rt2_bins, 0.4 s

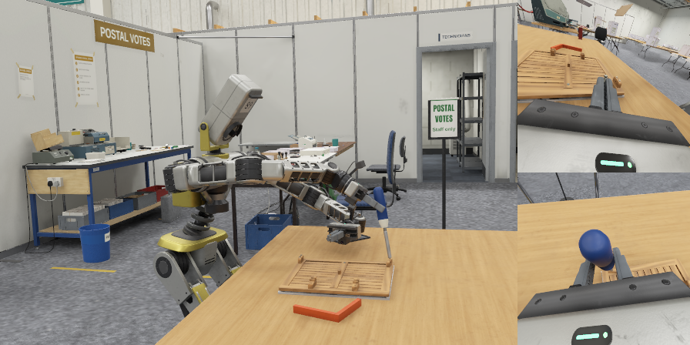R 670 56 196, 83 12 -54, 26 -94 20, 33. L 490 54 79, -1 -100 -4, -100 1 -1, 2. Base. Camera 1325 -1593 529, -56 82 -12, 83 56 -4

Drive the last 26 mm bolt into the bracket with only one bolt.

0 118 134 129 120 114 127 200 128 128 128 128 128 128 244 128 128 128
